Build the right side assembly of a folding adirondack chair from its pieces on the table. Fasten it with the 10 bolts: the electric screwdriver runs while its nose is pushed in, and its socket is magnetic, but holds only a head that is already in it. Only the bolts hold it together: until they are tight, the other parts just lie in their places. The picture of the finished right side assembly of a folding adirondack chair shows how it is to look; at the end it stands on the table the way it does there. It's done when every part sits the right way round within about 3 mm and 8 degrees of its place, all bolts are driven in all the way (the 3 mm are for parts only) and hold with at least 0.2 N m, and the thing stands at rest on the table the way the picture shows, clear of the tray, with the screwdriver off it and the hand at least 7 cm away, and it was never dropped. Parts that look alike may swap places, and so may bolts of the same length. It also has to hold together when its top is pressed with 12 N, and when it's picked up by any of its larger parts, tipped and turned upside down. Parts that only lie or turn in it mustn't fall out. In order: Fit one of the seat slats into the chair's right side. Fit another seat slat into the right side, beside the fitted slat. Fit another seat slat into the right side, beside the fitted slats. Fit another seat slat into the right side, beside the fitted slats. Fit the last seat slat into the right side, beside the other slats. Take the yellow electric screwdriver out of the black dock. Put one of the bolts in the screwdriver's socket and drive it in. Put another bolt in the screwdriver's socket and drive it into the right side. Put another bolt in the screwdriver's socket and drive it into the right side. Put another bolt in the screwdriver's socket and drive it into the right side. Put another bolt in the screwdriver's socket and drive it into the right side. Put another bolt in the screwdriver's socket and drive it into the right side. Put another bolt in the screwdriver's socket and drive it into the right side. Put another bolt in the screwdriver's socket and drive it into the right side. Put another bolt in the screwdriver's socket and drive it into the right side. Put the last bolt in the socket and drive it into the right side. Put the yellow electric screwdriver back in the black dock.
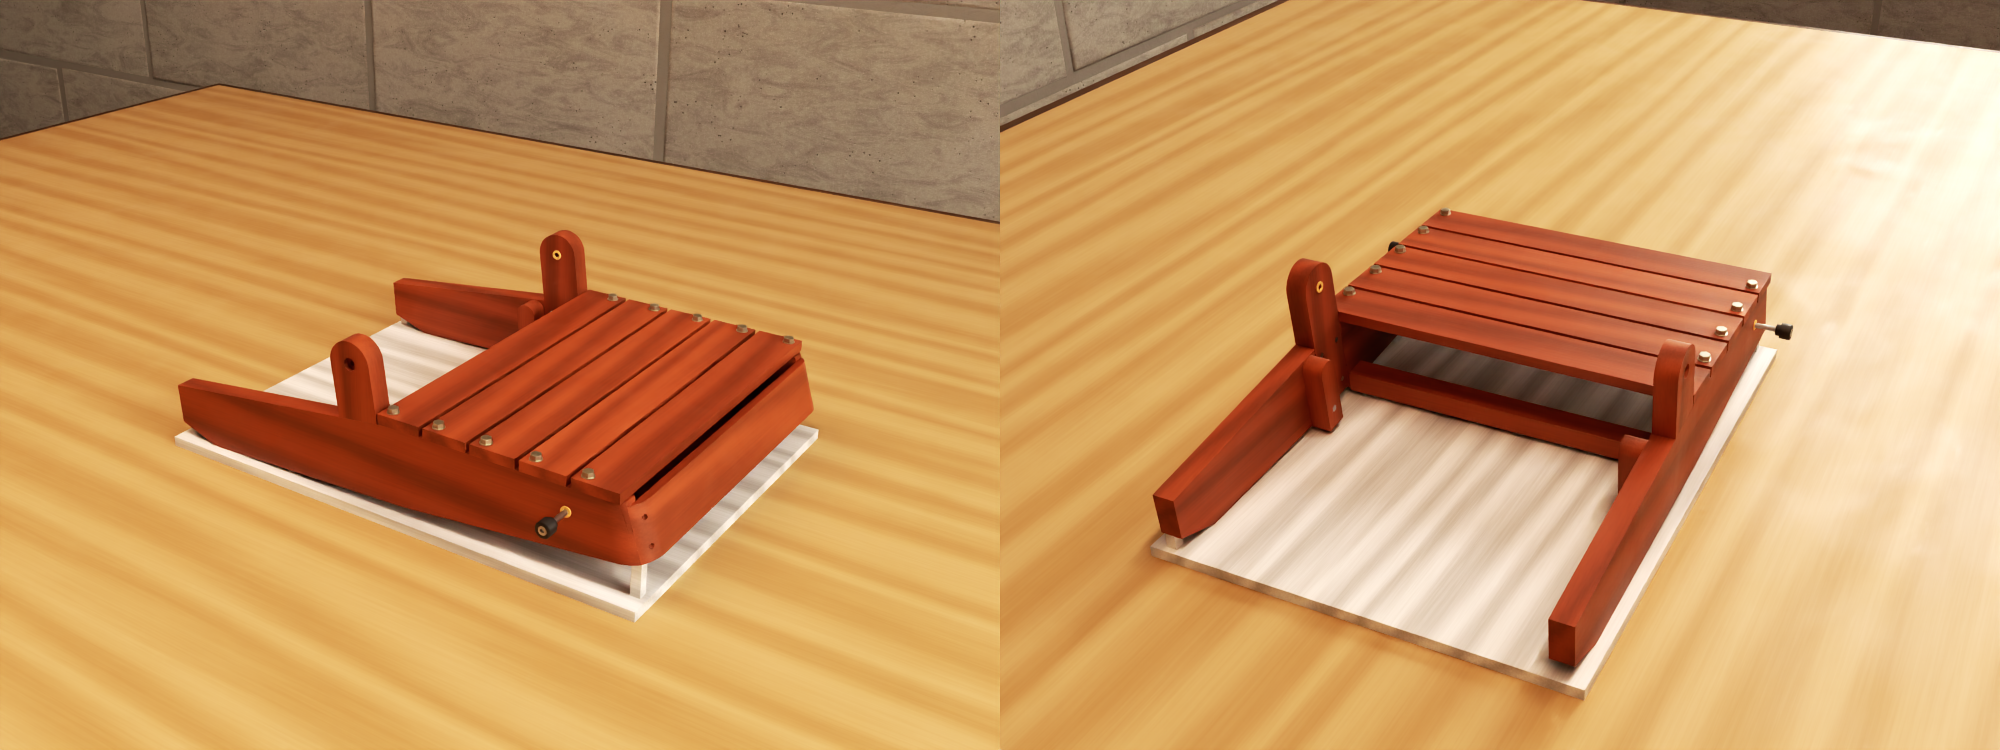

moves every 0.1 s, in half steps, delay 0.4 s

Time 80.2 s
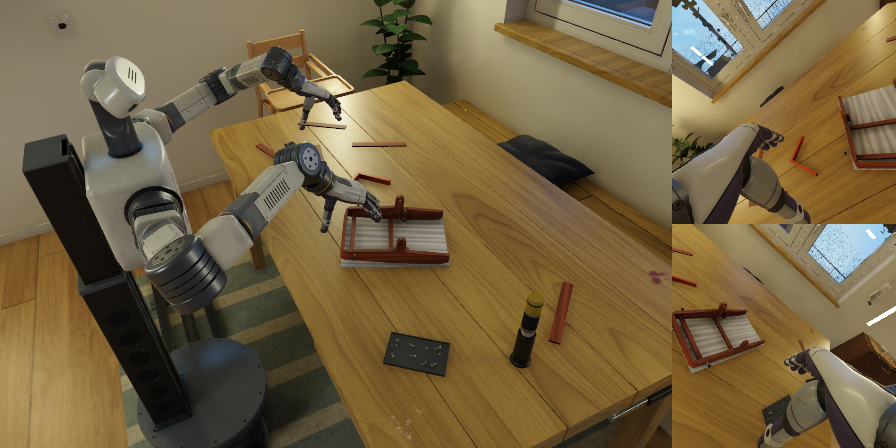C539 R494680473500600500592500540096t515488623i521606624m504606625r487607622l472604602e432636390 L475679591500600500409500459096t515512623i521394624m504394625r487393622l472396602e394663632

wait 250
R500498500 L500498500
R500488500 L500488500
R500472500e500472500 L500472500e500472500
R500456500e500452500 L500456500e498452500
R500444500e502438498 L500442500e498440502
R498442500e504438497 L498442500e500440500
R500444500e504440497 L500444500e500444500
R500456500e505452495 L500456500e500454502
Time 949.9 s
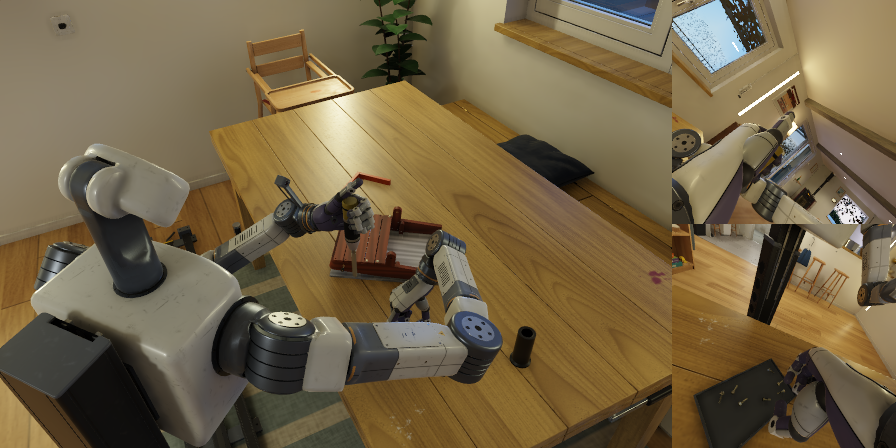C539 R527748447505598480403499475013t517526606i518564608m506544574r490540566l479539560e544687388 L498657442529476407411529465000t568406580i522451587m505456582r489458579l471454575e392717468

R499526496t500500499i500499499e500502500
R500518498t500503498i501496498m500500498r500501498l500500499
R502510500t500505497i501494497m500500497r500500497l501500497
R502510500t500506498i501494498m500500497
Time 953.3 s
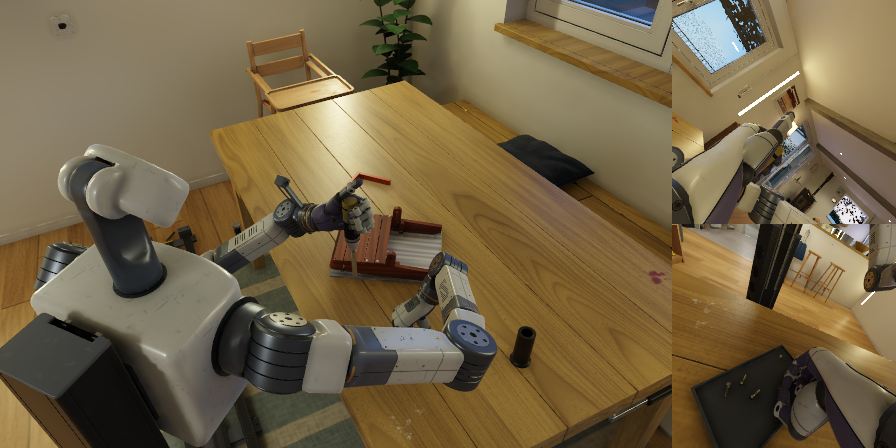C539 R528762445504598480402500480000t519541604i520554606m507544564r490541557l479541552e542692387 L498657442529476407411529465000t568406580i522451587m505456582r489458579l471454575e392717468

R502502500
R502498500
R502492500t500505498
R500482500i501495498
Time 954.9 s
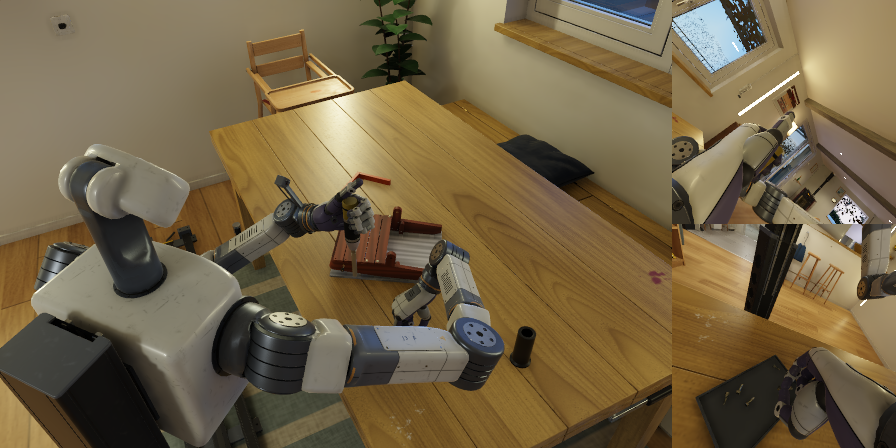C539 R528752445504598480402500480000t518541605i519554607m507545563r490543556l478542551e544688385 L498657442529476407411529465000t568406580i522451587m505456582r489458579l471454575e392717468

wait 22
Rt501505497
hold
hold
hold
hold
R498500500500502500500t501507496i502494496
R498498500498504500500t501511494i502490494m500500501r499500501
R496494501496508501500t501512492i502488492r499500500
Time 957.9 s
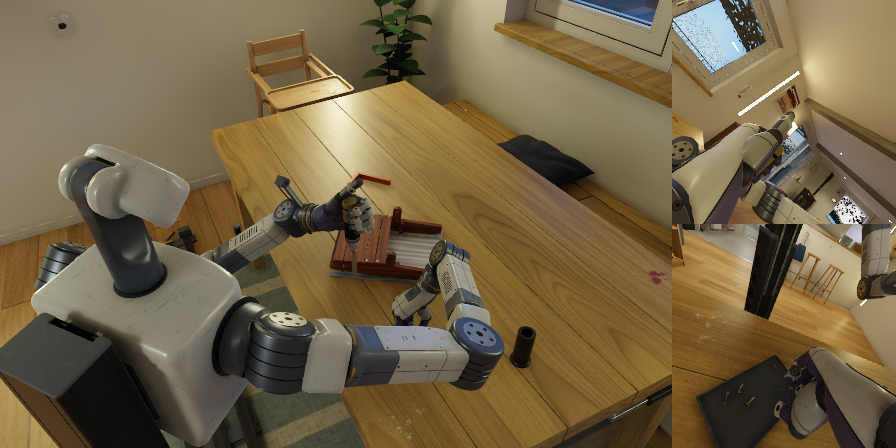C539 R528752445504598480402500480000t518541605i519554607m507545563r490543556l478542551e544688385 L498657442529476407411529465000t568406580i522451587m505456582r489458579l471454575e392717468

R496488501494516503500t501513492m500501500
R492482501493522505500t502513492m500500499
R490478504491530506500
R487476506489534506500
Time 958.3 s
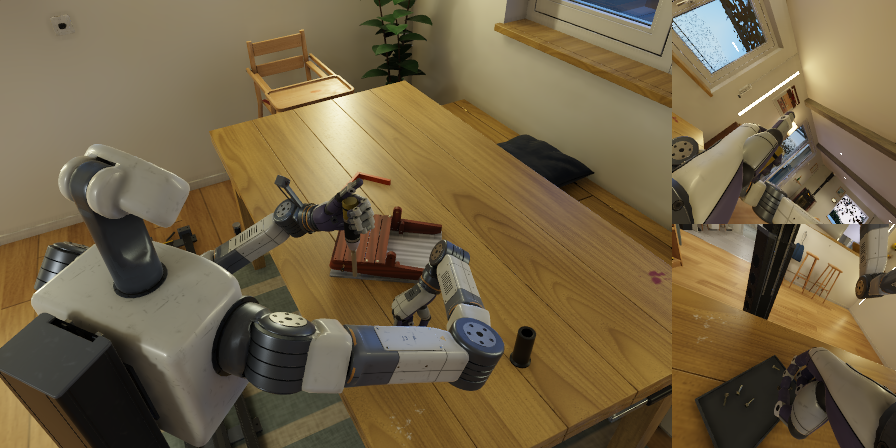C539 R527752445503598479402499481000t518541606i520554607m507545563r490543556l478542551e544689385 L498657442529476407411529465000t568406580i522451587m505456582r489458579l471454575e392717468

R487476506487538506500
R487474506487538506500
R489474504487538506500
R489474504487540506500e508488478
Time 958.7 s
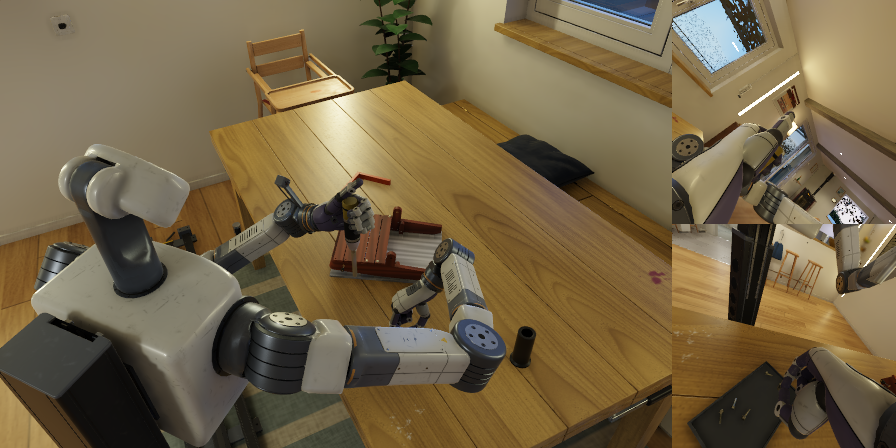C539 R526748445497596474400496498000t518541606i519554607m507545563r489543556l478542551e545688384 L498657442529476407411529465000t568406580i522451587m505456582r489458579l471454575e392717468

R489474504489540506500
R489474506489538506500
R487476504487538506500
R489474504487538506500
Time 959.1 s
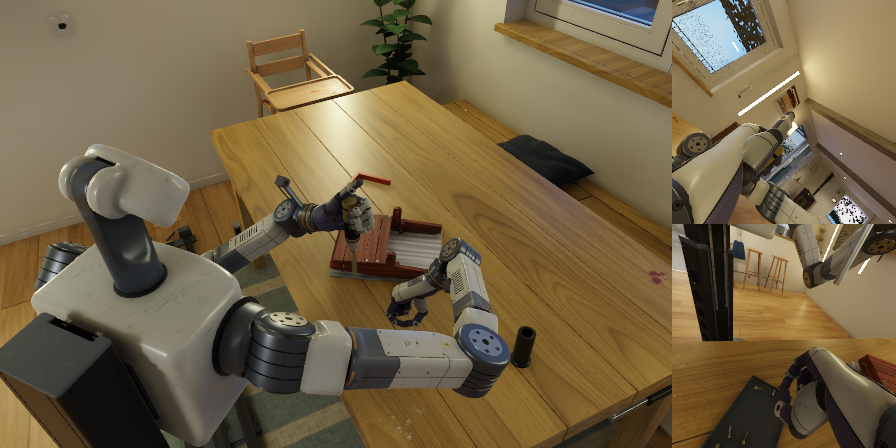C539 R523743446485593467403493525000t518541606i519554607m507545563r489543556l478542551e546688381 L498657442529476407411529465000t568406580i522451587m505456582r489458579l471454575e392717468

R488474502487538506500
R488474502487538508500
R488474502487540506500
R486474502489540506500
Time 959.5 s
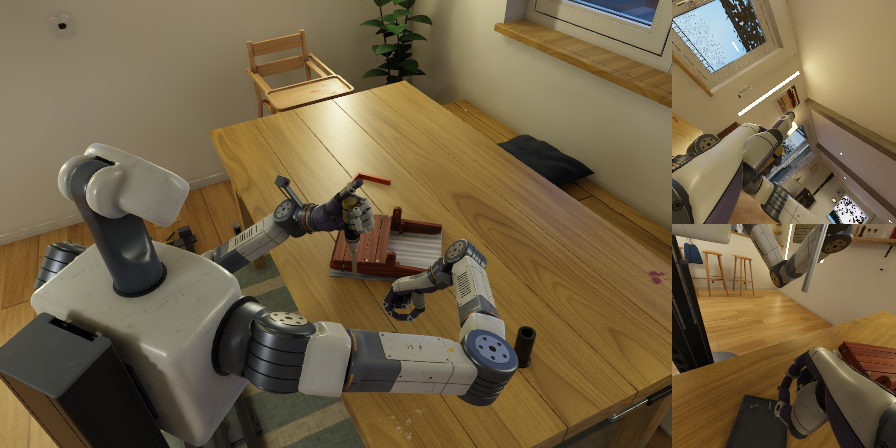C539 R520738447472589465414492550000t518541606i519554607m507545563r489543556l478542551e547686376 L498657442529476407411529465000t568406580i522451587m505456582r489458579l471454575e392717468

R486476502489538506500
R486476502487538508500
R486474502487538506500
R488474502487538506500
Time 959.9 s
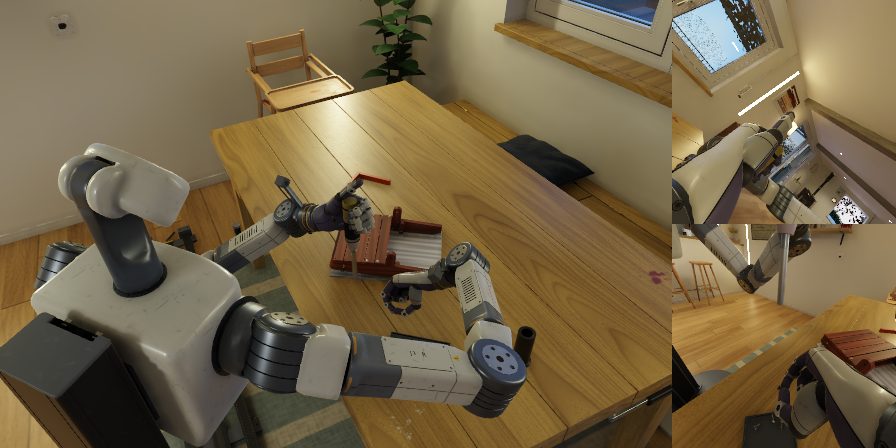C539 R517732448459585467431495572000t518541606i519554607m507545563r489543556l478542551e548684369 L498657442529476407411529465000t568406580i522451587m505456582r489458579l471454575e392717468

R488474500487538506500e506470463
R488476500489538506500
R488474502489540506500
R486474502487540506500
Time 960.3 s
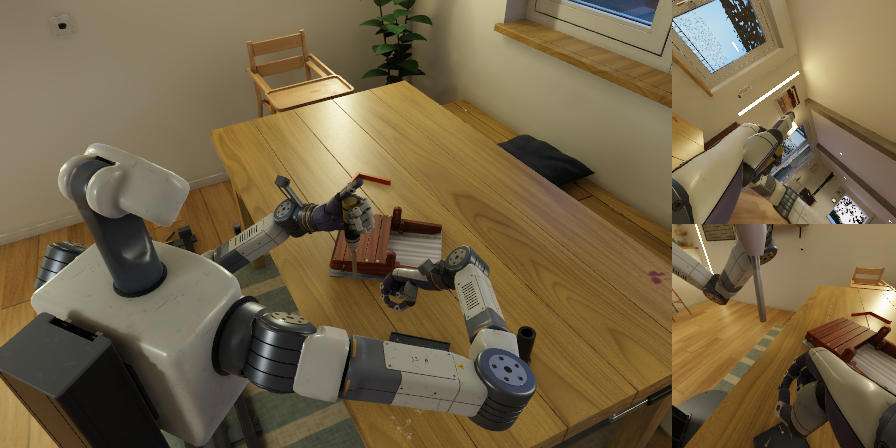C539 R514727448447580472452499588000t518541606i519554607m507545563r489543556l478542551e550681362 L498657442529476407411529465000t568406580i522451587m505456582r489458579l471454575e392717468

R486474500487538506500
R486474500487538506500
R486474500489538508500
R486474502489538506500
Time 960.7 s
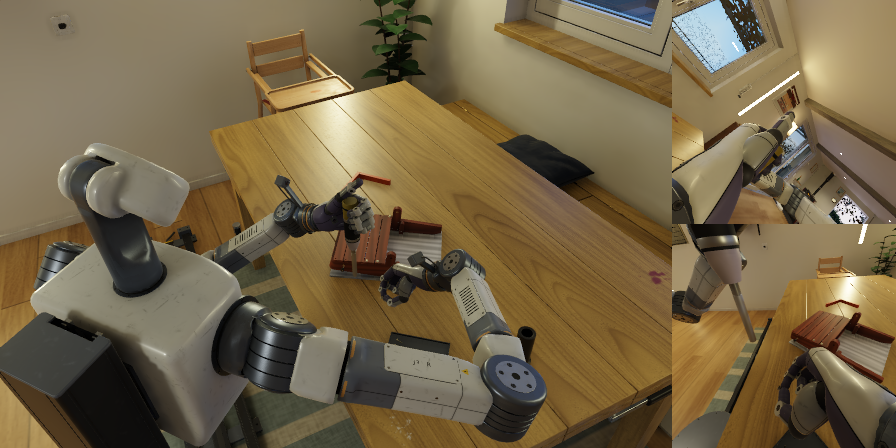C539 R511722449437576481477505597000t518541606i519554607m507545563r489543556l478542551e550675355 L498657442529476407411529465000t568406580i522451587m505456582r489458579l471454575e392717468

R488478502489534506500
R490482502491528506500
R492488499492520503500
R496492499496512503500
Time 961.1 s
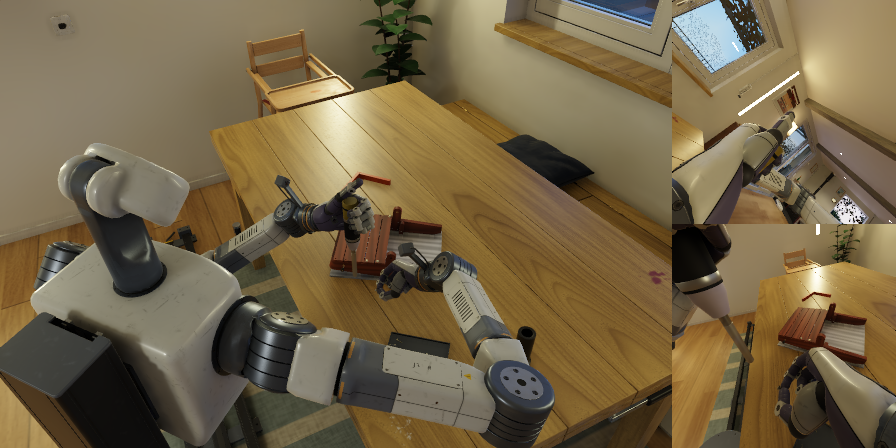C539 R508717450430571492502513599000t518541606i519554607m507545563r489543556l478542551e550670349 L498657442529476407411529465000t568406580i522451587m505456582r489458579l471454575e392717468

R498496500498506500500
hold
hold
hold
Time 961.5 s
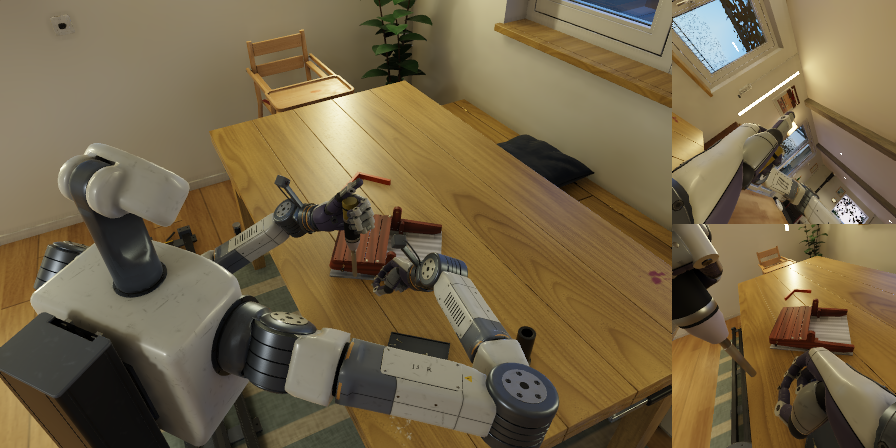C539 R506713450428569500519520596000t518541606i519554607m507545563r489543556l478542551e550667346 L498657442529476407411529465000t568406580i522451587m505456582r489458579l471454575e392717468

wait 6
Rt503513492
hold
hold
hold
hold
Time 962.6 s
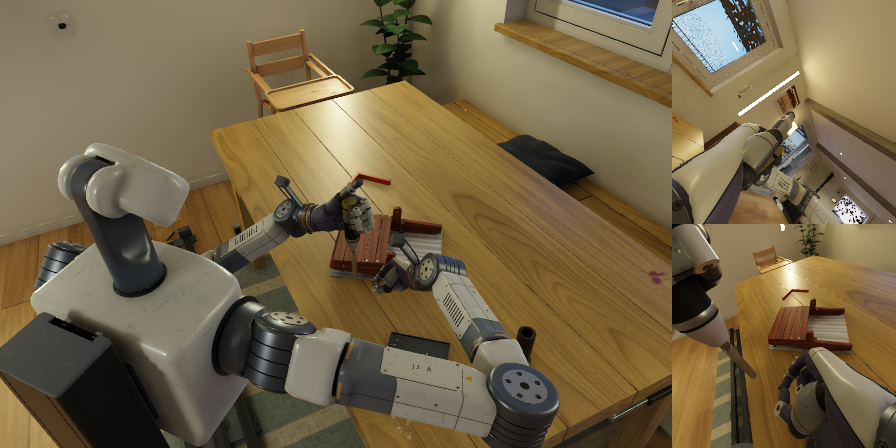C539 R506713450428569501521520596000t518541606i519554607m507545563r489543556l478542551e550666345 L498657442529476407411529465000t568406580i522451587m505456582r489458579l471454575e392717468

hold
R498500500497498505500
R498500500495496509500
R496502503491494516500
R497504505487492520500
R495506507484488525500
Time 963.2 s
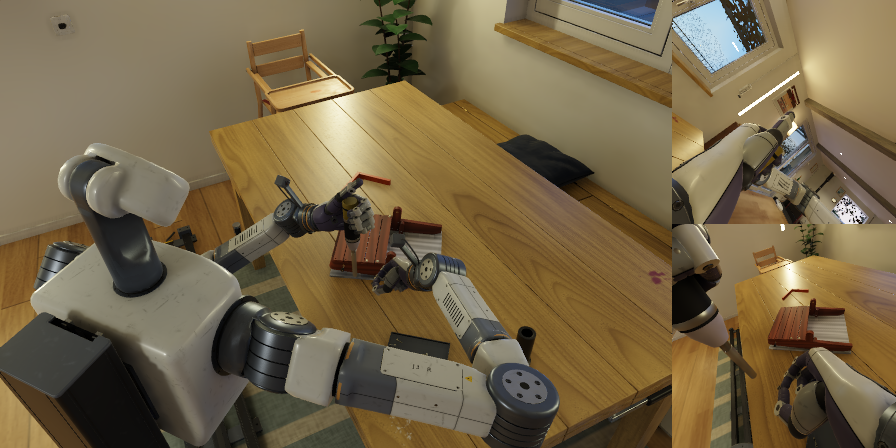C539 R506713450428569501521520596000t518541606i519554607m507545563r489543556l478542551e550666345 L498657442529476407411529465000t568406580i522451587m505456582r489458579l471454575e392717468

R495506507483486529500
R493504507481486532500
R493504507479486532500
R491504508479486532500
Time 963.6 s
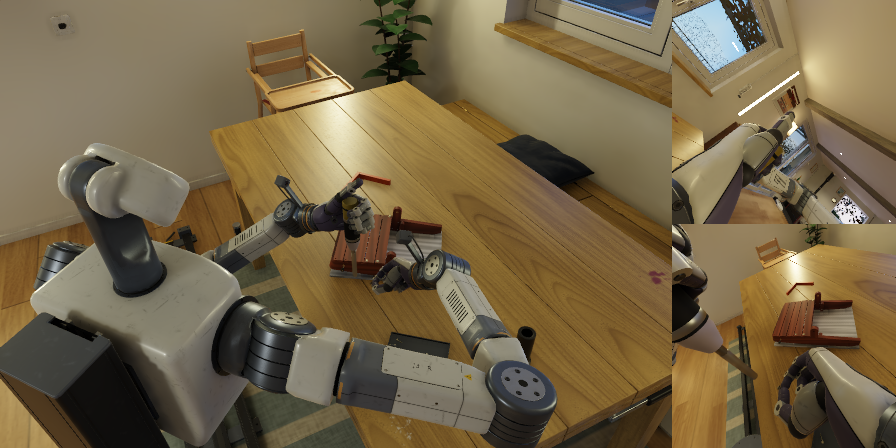C539 R505713451421562495515527595000t519541606i519554607m507545563r489543556l478542551e551669348 L498657442529476407411529465000t568406580i522451587m505456582r489458579l471454575e392717468

R491504510481486534500e498528547
R491506510481486534500
R491506508481486532500
R491506506479486532500
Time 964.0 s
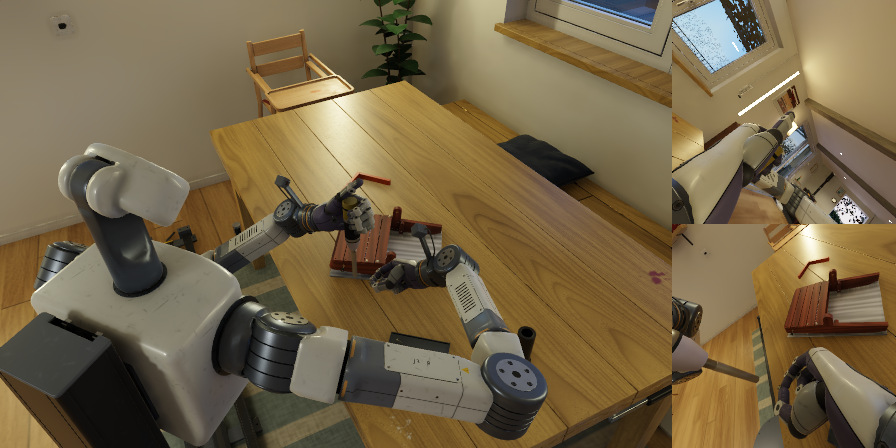C539 R504713452412543480499541591000t519541606i519554607m507545563r489543556l478542551e551675357 L498657442529476407411529465000t568406580i522451587m505456582r489458579l471454575e392717468

R489506506479486532500
R489506506481486532500
R491508506481486532500
R491508506481486532500
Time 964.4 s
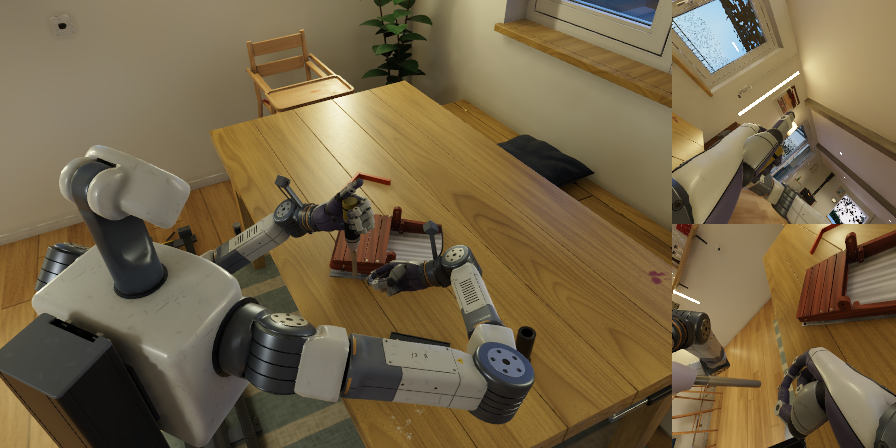C539 R502714453407518467480550584000t519541606i519554607m507545563r489543556l478542551e550681366 L498657442529476407411529465000t568406580i522451587m505456582r489458579l471454575e392717468

R489506504481488532500
R484500501482488527500
R481496497486490523500e479532518
R479490495491492518500
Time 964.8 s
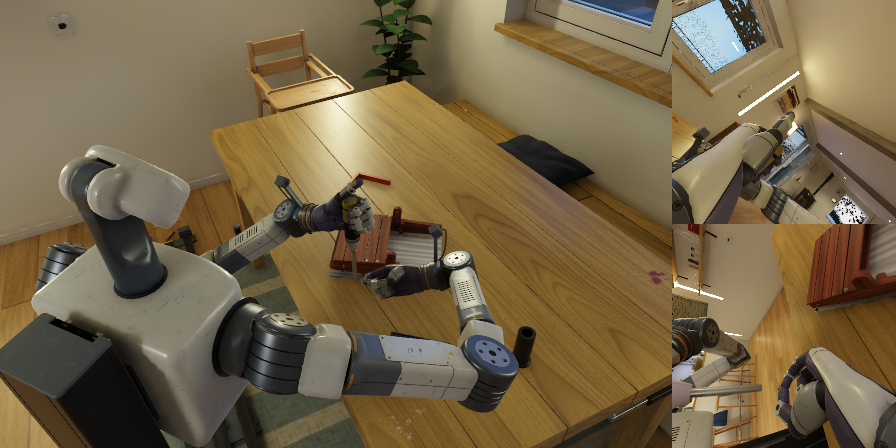C539 R500714454410493458461555574000t519541606i519554607m507545563r489543556l478542551e547688375 L498657442529476407411529465000t568406580i522451587m505456582r489458579l471454575e392717468

R481488493494496511500
R487490494497498505500
hold
R498498498
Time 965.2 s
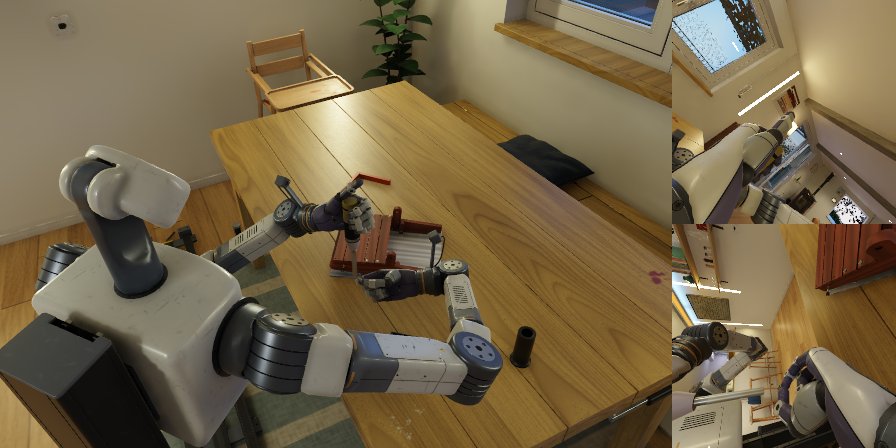C539 R498713454417470453445554563000t519541606i519554607m507545563r489543556l478542551e543694381 L498657442529476407411529465000t568406580i522451587m505456582r489458579l471454575e392717468

hold
hold
R500500498
hold
